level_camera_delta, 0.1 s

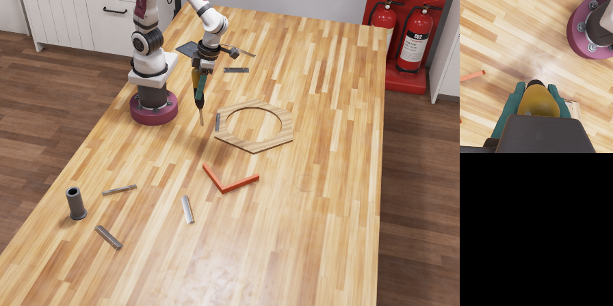R -81 907 1310, -22 97 3, -13 -6 99, 31. Camera 1107, 1 66 75, 100 -2 0

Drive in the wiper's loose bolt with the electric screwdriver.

R532504544497511505469
